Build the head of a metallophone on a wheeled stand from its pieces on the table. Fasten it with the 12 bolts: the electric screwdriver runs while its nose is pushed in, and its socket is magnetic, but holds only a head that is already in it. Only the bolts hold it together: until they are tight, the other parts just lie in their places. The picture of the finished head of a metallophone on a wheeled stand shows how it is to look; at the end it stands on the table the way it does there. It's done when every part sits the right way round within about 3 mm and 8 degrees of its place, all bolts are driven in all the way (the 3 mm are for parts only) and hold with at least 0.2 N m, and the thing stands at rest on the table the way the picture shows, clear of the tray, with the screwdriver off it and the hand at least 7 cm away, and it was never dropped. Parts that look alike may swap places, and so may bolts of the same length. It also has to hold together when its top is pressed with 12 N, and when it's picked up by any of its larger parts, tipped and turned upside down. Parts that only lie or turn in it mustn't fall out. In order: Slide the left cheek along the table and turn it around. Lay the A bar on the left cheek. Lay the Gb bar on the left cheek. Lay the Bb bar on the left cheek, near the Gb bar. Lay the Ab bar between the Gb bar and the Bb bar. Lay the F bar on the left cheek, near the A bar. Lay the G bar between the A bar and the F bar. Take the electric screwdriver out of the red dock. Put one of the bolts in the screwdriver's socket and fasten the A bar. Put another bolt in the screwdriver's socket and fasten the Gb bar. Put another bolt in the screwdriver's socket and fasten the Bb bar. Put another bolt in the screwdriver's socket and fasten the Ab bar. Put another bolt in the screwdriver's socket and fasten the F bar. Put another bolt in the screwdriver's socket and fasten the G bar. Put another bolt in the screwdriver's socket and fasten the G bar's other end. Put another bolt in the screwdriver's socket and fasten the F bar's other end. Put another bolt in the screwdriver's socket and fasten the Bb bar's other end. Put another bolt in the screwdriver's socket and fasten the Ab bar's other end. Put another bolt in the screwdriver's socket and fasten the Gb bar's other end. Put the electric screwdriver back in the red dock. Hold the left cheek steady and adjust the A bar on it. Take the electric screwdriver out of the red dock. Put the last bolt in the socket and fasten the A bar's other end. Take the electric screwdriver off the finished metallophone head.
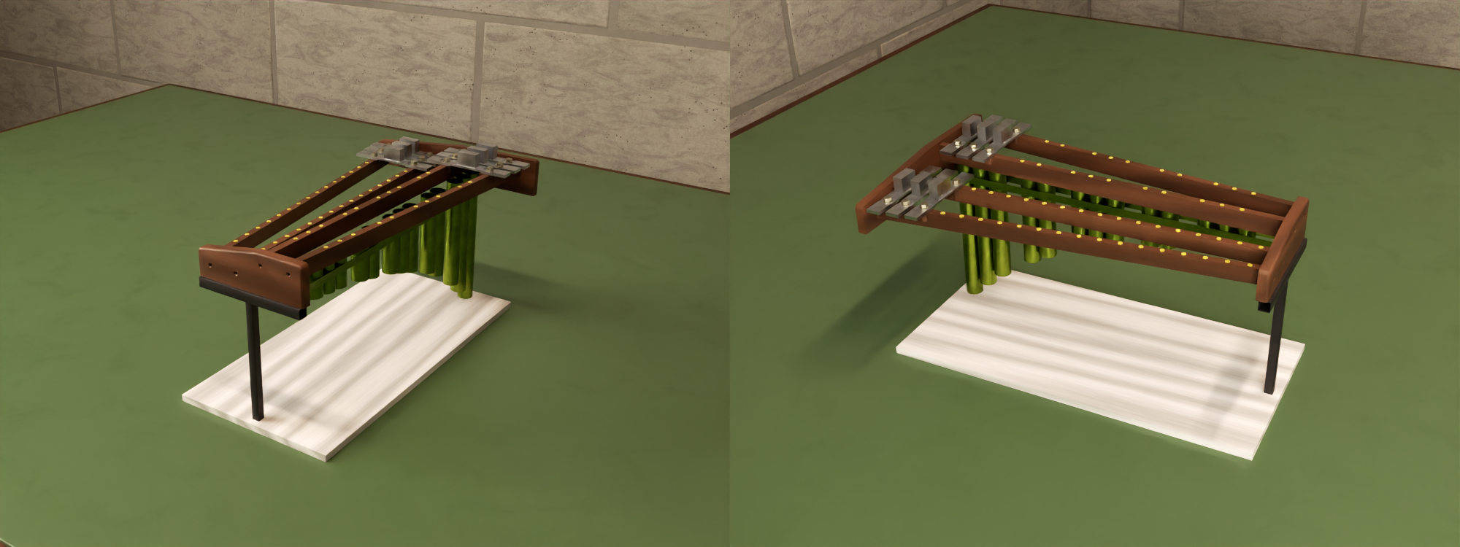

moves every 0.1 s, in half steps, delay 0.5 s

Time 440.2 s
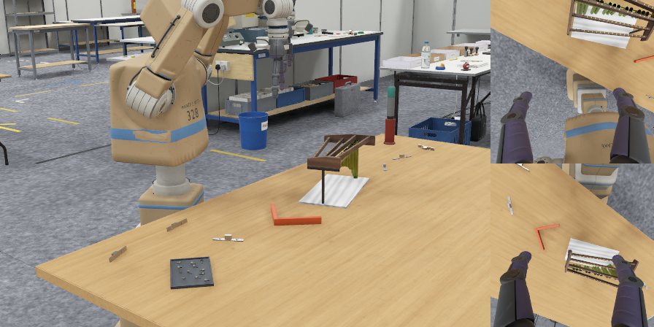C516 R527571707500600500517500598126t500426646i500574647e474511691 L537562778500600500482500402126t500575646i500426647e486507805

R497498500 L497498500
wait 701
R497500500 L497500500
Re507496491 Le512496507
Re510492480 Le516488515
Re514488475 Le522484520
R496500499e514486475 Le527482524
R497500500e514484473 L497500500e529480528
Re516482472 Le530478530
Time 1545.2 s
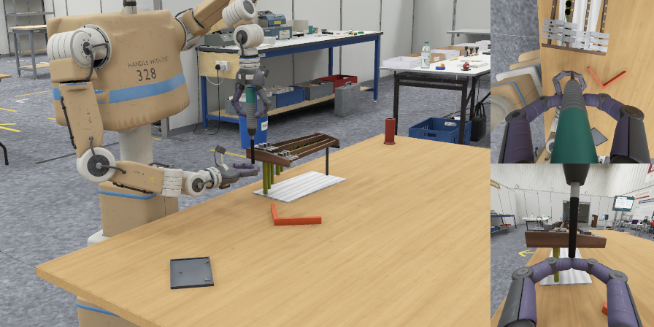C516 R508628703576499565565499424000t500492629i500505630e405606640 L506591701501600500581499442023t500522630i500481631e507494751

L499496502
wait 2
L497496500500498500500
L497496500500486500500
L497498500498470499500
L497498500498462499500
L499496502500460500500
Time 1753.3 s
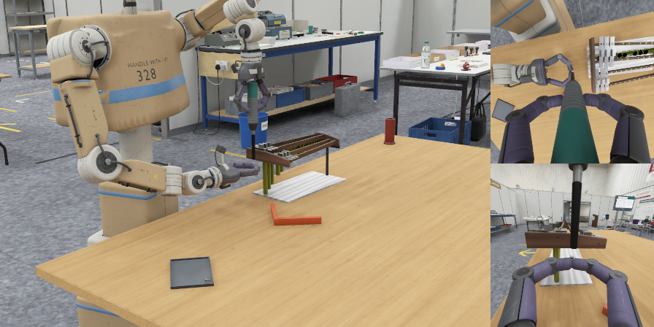C516 R509628703575500566566499425000t500493629i500506630e410603632 L508589702500600500576500565023t500522630i500481631e510498753

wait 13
L497500500
L497502500
L497502500
L496500502500504500500
L496498502500518500500
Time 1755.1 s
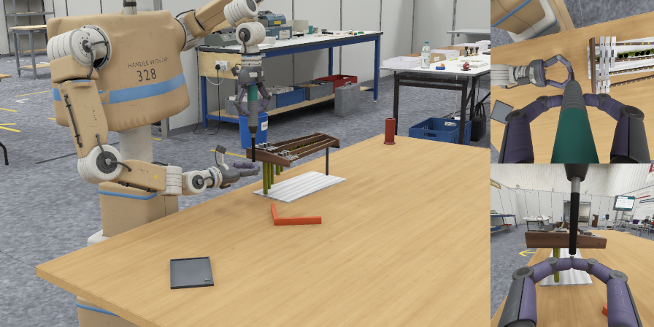C516 R508628703575500566566499425000t500493629i500506630e410603632 L508589702500600500576500565023t500522630i500481631e511498753

L496496502500532500500
L497496500500540500500
L499496502500542500500
L499496502500540500500i500521487e494490498
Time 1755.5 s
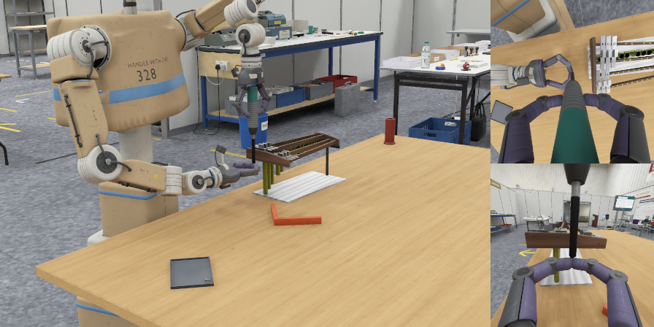C516 R508628703575500566566499425000t500493629i500506630e410603632 L508590702500600500577500563023t500522630i500481631e511499753

L497494500500540500500
L497494500500540500500
L497496500498540499500
L499496502498540499500
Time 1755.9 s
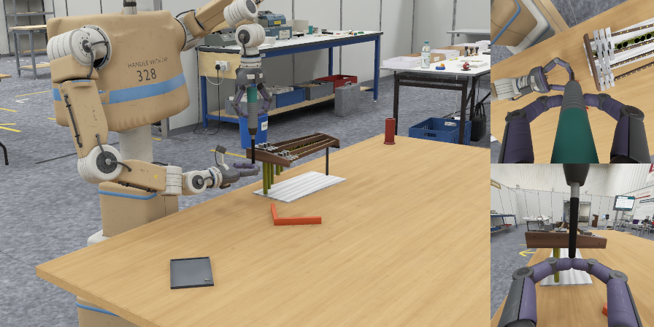C516 R508628703575500566566499425000t500493629i500506630e410603632 L508590702500600500591500542023t500522630i500481631e510498753

L499496502500540500500
L496496502500538500500
L496496502500540500500
L498496503500540500500e492492497
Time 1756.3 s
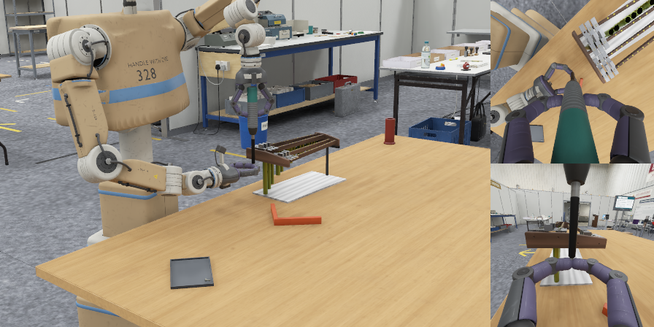C516 R508628703575500566566499425000t500493629i500506630e410603632 L508590702500600500599500514023t500522630i500481631e509497752

L499496502500540500500
L497496500500540500500
L499496502500538500500
L499496502500538500500
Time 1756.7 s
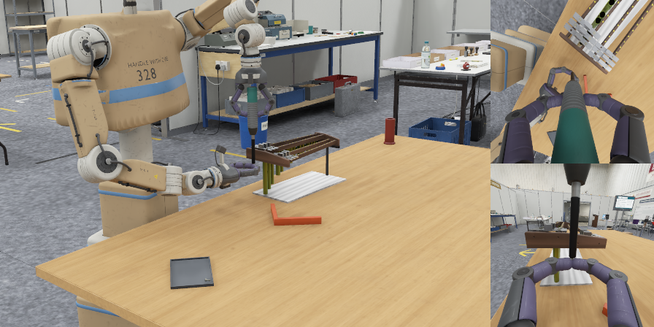C516 R508628703575500566566499425000t500493629i500506630e410603632 L507590702500600500598500481023t500522630i500481631e509495752

L498496503500536500500
L498496503498522499500
hold
hold
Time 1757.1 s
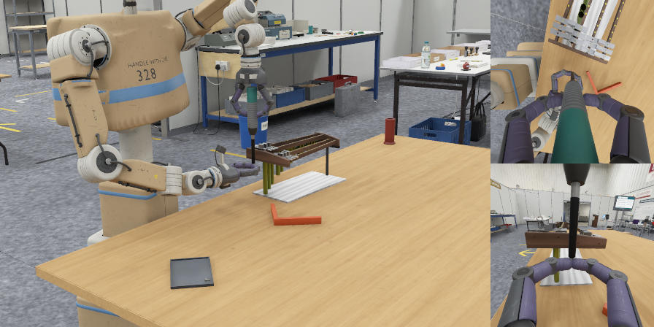C516 R508628703575499566566499425000t500493629i500506630e410603632 L507590702500600500589500454023t500522630i500481631e507494752

hold
hold
L497496500
hold
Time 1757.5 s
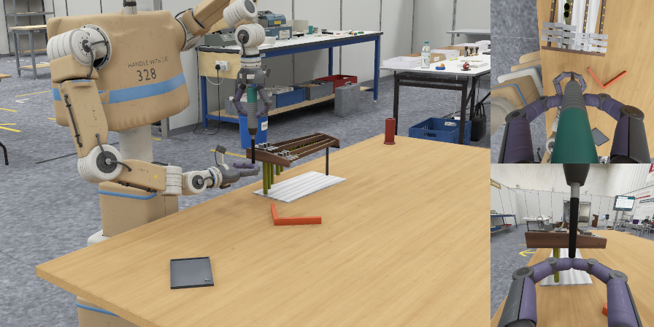C516 R508628703575500566566499425000t500493629i500506630e410603632 L507590702501600500582499442023t500522630i500481631e507493752

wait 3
L499496502500498500500
L497496500500486500500
L497498500500470500500
L497498500500462500500e501504498
L499496502500460500500
L499496502500460500500
L497496500500460500500
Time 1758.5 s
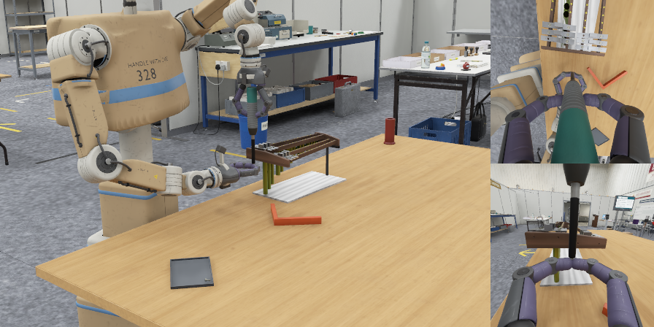C516 R508628703575500566566499425000t500493629i500506630e410603632 L507590702501600500583500444023t500522630i500481631e507494752

L497496500500460500500
L497496500500460500500
L497496500500460500500
L499496502500460500500
